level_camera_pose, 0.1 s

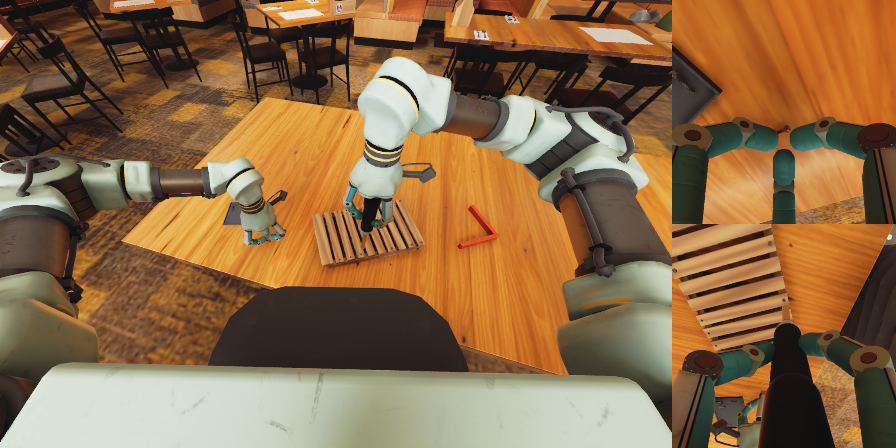R 69 382 302, -3 100 -1, -52 -3 -86, 22, tips 0 -16 146, 23 9 146, -13 9 146. L -207 578 365, 0 100 0, 98 0 -20, 11, tips 0 14 132, 12 -7 132, -12 -7 132. Base. Camera 598, 0 81 58, 100 0 0
R517595326497600499448497414022t500500500i500500500m500500500 L448644341500600500598500480011t500500500i500500500m500500500 B500500500

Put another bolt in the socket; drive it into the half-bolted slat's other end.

R517595326497600499448497414007t501518490i470487482m523489486 L448649341500600500598500480012
